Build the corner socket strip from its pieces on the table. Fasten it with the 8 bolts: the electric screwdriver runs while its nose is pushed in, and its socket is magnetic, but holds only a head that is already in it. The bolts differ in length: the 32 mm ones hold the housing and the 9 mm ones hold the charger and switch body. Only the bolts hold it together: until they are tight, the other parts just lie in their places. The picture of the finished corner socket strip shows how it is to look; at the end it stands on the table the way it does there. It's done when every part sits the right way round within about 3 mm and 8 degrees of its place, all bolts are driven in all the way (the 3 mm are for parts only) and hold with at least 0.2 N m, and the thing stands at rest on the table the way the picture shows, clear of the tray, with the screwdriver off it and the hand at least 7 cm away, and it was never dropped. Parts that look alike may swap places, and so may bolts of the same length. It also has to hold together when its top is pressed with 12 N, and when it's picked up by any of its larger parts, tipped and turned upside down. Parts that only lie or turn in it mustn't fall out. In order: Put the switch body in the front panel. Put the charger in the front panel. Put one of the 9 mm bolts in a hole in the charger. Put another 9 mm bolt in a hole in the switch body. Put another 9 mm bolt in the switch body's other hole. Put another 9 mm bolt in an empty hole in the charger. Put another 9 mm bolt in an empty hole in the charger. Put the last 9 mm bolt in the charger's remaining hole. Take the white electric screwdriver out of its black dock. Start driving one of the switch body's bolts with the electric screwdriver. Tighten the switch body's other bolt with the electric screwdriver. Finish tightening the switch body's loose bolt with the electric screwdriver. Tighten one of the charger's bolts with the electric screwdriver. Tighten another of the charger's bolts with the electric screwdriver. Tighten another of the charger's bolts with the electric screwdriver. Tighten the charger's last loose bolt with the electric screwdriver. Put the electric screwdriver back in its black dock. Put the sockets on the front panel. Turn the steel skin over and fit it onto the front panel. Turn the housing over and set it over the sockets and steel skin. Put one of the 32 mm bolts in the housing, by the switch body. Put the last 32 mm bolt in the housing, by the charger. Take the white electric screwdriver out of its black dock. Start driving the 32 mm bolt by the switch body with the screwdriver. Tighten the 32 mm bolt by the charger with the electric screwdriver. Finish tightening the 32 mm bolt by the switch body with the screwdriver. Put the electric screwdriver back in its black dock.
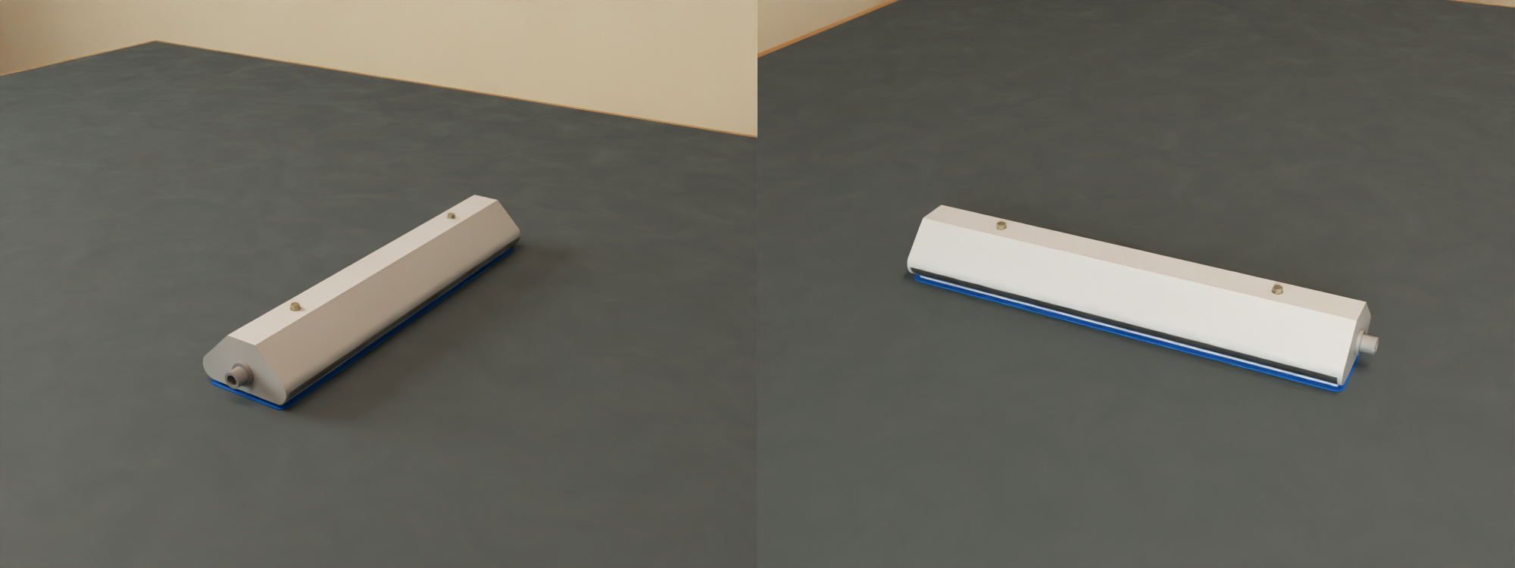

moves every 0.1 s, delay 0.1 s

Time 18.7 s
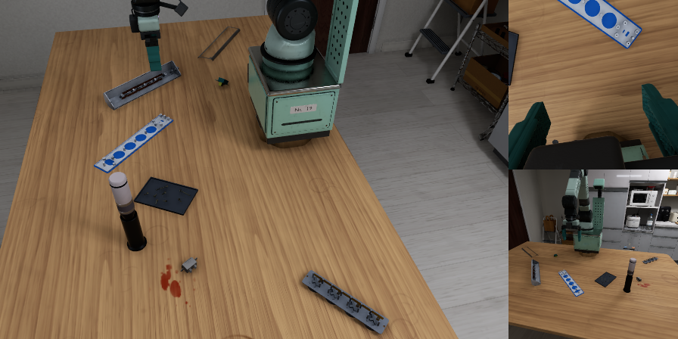C545 R435648506500600500479500598094e496536518

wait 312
R500501498500500500460
R499503493500499500460
R498506485501497500460
R496509474501496501500
R495512463501495501500
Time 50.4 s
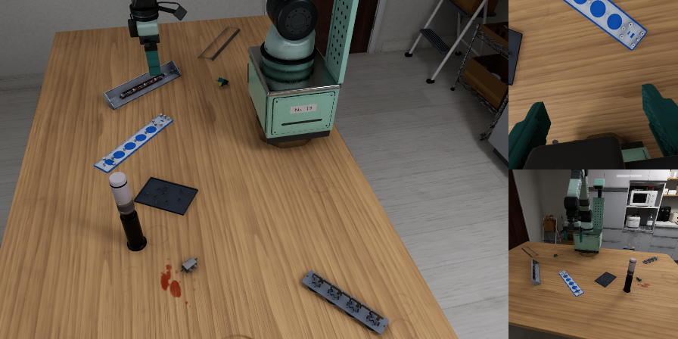C545 R435650501500600501477499597094e494537517

R495514457501494501500
R495515453502493501460
R495516452502493501462
R497516452501493501500
R499516454501493501500
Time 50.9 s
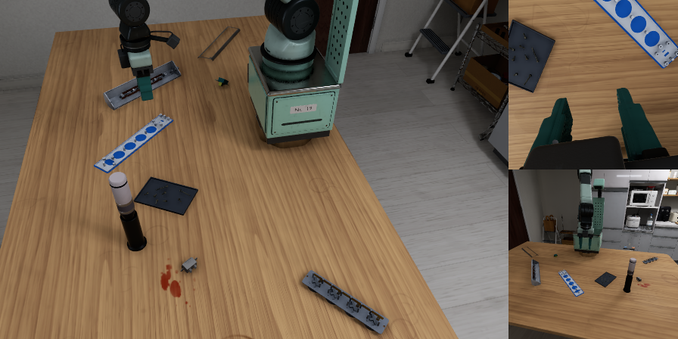C545 R432658477498600504466496594040e486543505

R502517454501493501500
R504518455501493502500
R506519455501494502500
R507519456501494501500
R510519456501494501500
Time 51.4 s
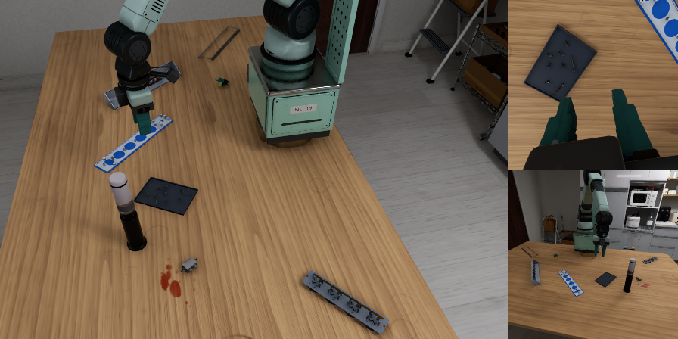C545 R433668453495600506455492589038e481551490

R513520456502494501500
R515521457502494501500
R515521459501494501500
R517521459500494501500
R520523458501494501500
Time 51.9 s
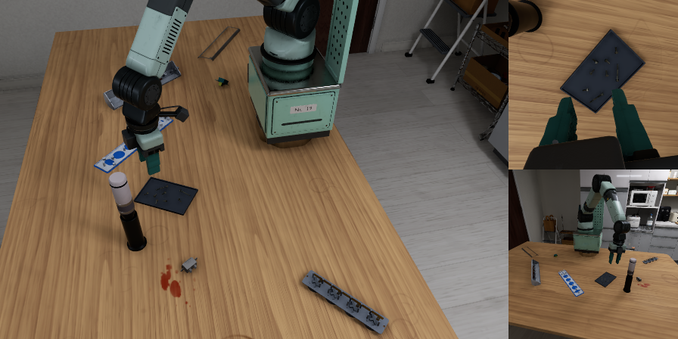C545 R440679430493599509445489583038e480563473

R521522460501495501500
R522522462501495501500
R523522462501494501500
R524522461501494501500
R525522460501495500500
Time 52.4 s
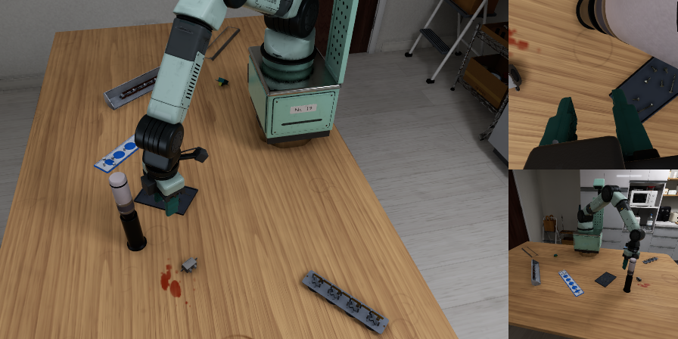C545 R452690408491599510437486576038e485576457

R526522461501495500500
R524521465501495501500
R522520468500495501500
R517518474500496501500
R510517484
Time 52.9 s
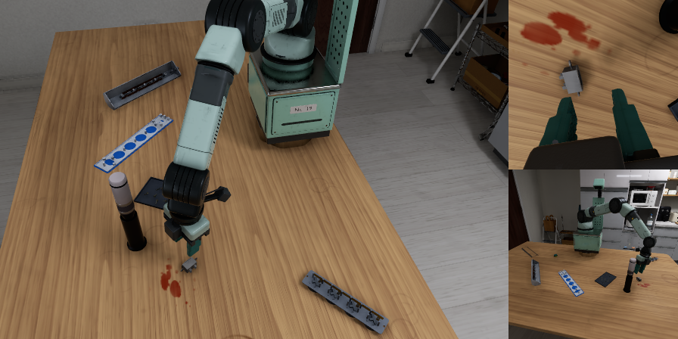C545 R464702389489599511431484570038e492593445

R504515493
R500508499
hold
R500500500
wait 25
R500502500
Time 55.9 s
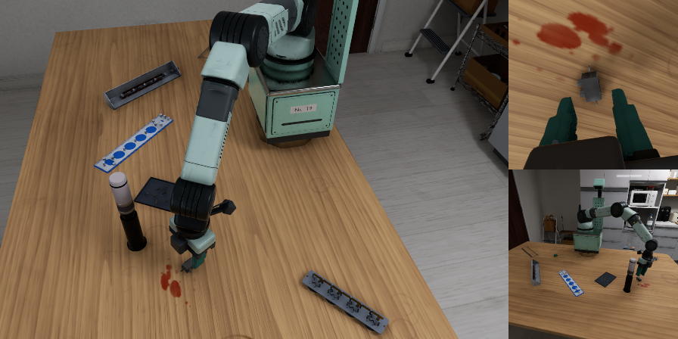C545 R466707386488599511430484569038e494600442

R499507501
R498512501
R497515500
R498515499
R499513500500499499500
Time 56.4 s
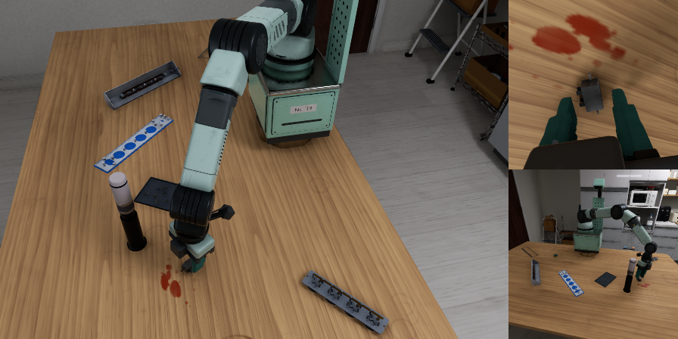C545 R465712387488599511430484569038e494604441

R500509500
R500505500500500500500
hold
hold
R500499500500500500474
hold
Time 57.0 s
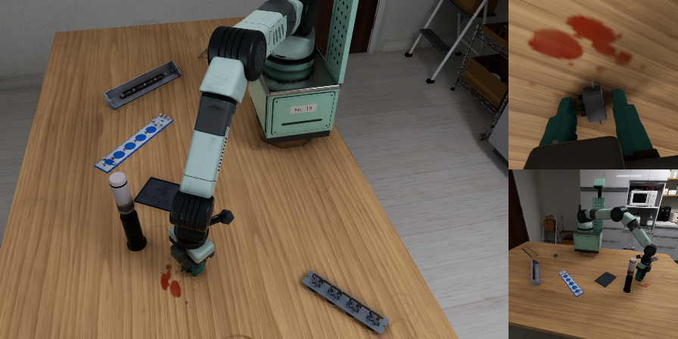C545 R465715387489599511429484569038e493607441

hold
hold
hold
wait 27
R500496500
R500488500
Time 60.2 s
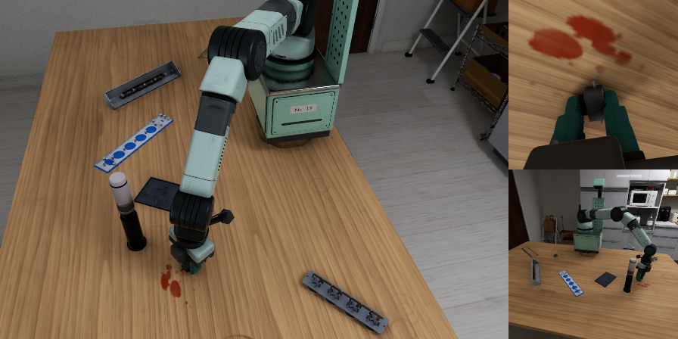C545 R465715387489599511429484569024e493607441

R501483502500497500500
R504482506500492500500
R506486509500487499500
R507492510500484499500
R507498510500482500500
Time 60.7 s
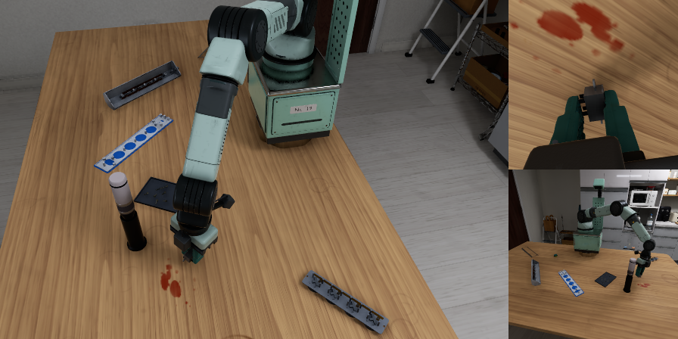C545 R467707389488599509420485558024e493598443

R507498510500482500500
R507499511500483499500
R508500511500482499500
R508501511500482499500
R508501512500482500500
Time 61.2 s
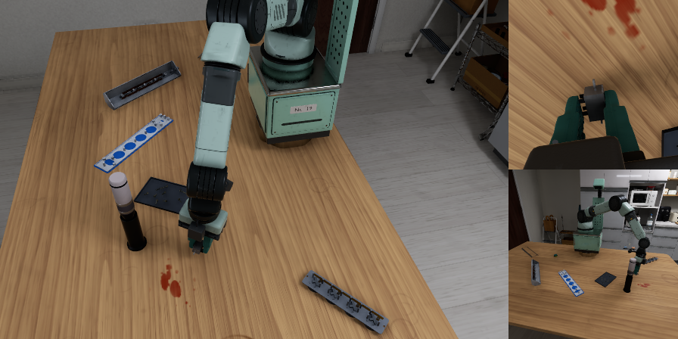C545 R471707395486599505405486529024e493590446

R507504511499484500500
R506509507500487499500
R504513504500491499500
R502514502500496500500
R500511500
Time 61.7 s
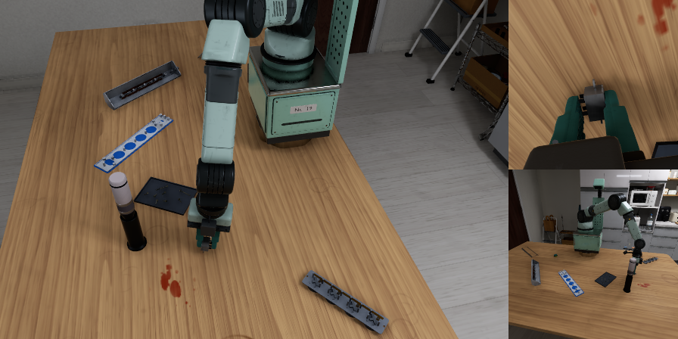C545 R474711399487599501401487506024e492588447

hold
hold
hold
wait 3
R500502500
R499503500
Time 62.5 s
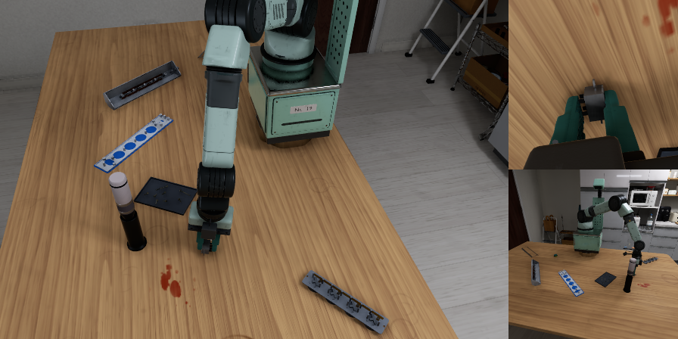C545 R474713399486599501401486506024e492590446

R499503501
R499503501
R500503500
R500503499
R500502499
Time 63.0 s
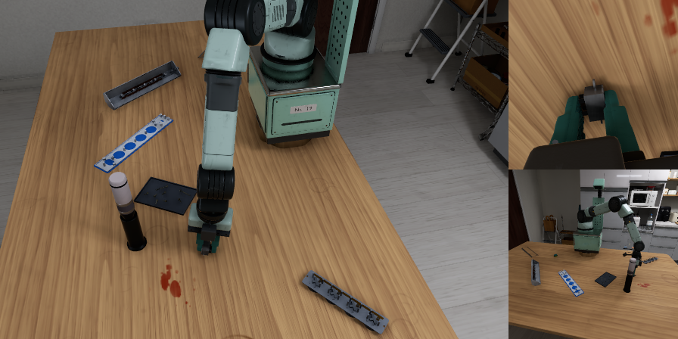C545 R474715399486599501401486506024e492591446

R500500500
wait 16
R500500500500500500515
hold
hold
hold
hold
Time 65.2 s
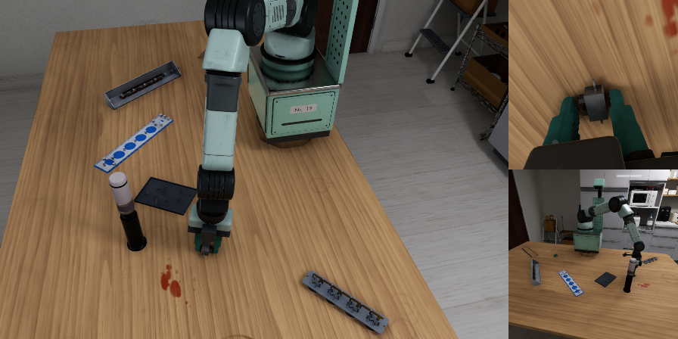C545 R474715399486599501401486506039e492591446

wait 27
R500494500
R501486500500500500504
R502483500502497502500
R503485501505493504500
R503489501508489506500
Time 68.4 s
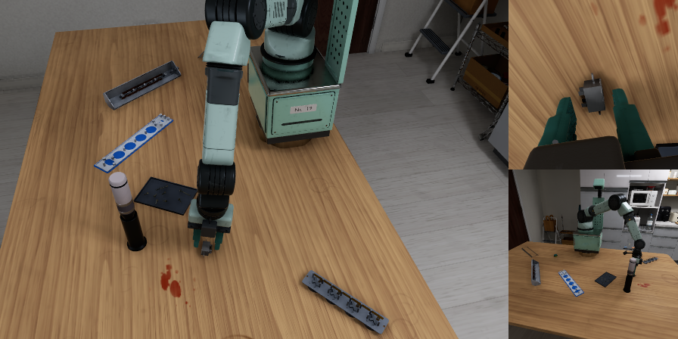C545 R474710399485599502401485504043e493588447

R503495501510487507500
R502499501511486508500
R501500501511486508500
R501500501511486507500
R501499501510486507500
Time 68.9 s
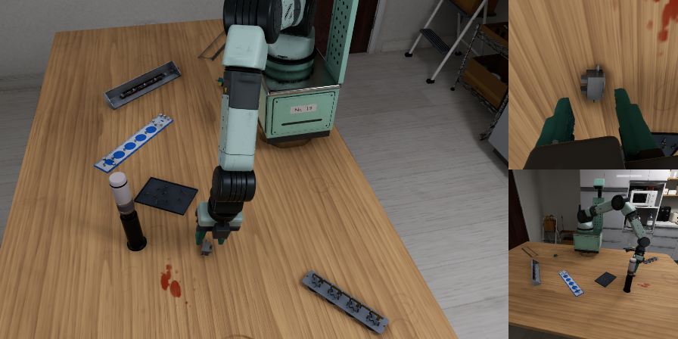C545 R475707399471595514406475477043e502589443

R501499501510486508500
R501499500510486508500
R501499500510486508500
R501499501510486508500
R501499500511486508500
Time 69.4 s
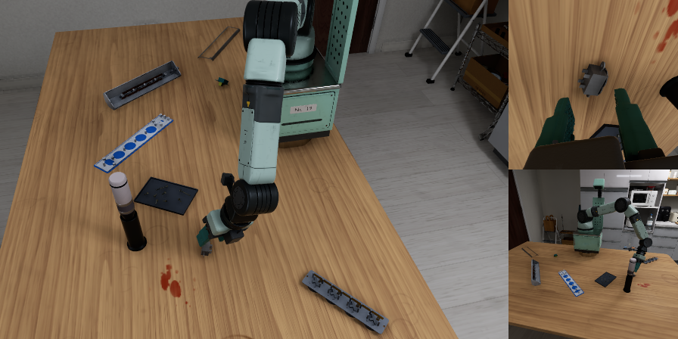C545 R476707400454586521420470449043e510594439

R500500500511486508500
R500500500510487507500
R501500500510487507500
R502500500510486508500
R502500499510486508500
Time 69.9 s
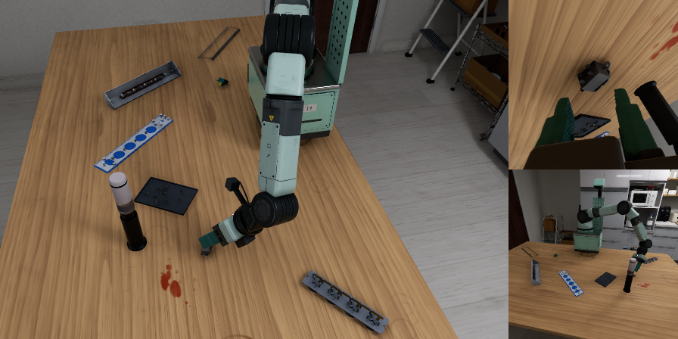C545 R476706400437574523440473425043e519599436

R501499499510486508500
R501499499511486508500
R502499499511486507500
R502499498510486507500
R502500499510486508500
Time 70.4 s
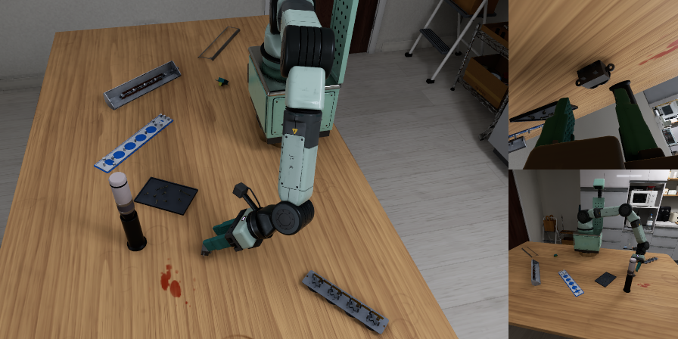C545 R477706399422560518466483408043e528604435

R502500498510486508500
R502500498509487507500
R501501499508489506500
R501506499506492504500
R500512500503496502500
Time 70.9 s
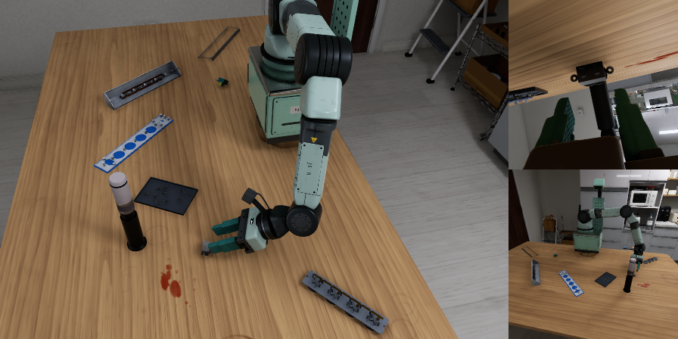C545 R478706398412547507491497400043e536608434

R500511500
hold
R500500500
hold
hold
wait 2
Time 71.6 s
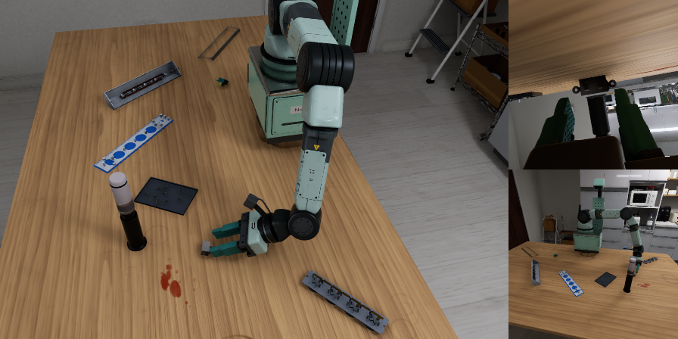C545 R478710398411545505494500400043e537611434

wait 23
R498502500
R493506500
R489508500501500501500
R489508500
R492506500
hold
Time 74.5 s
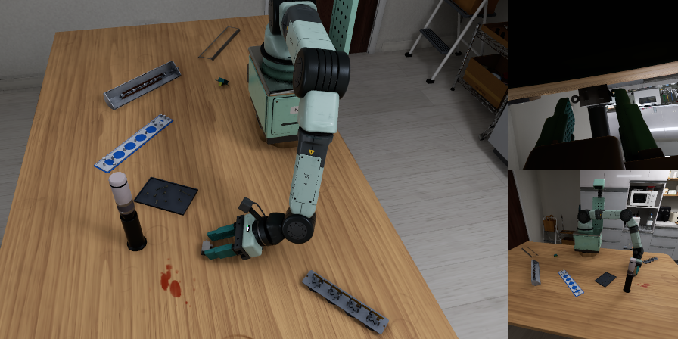C545 R474713398411545505494501400043e535615433

hold
R501500500500500499474
hold
R500500500500500500500
hold
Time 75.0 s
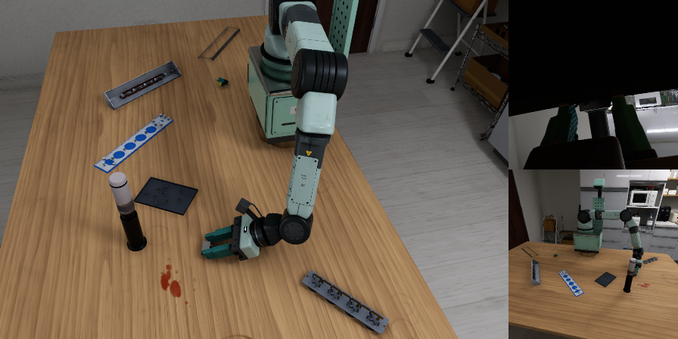C545 R473713398411545505494501400029e534615433

hold
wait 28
R500494500
R500486500
R496481502497502499500
R489481506494506497500
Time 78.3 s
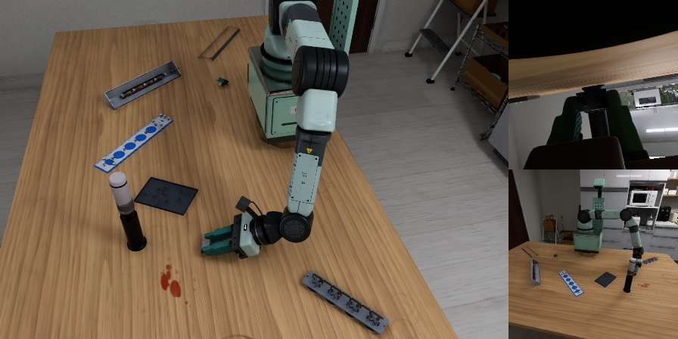C545 R473711398411545505494501400028e534613433

R480484510491508495500
R474489512489510494500
R472493513488511493500
R472493514487511493500
R475495514487511493500
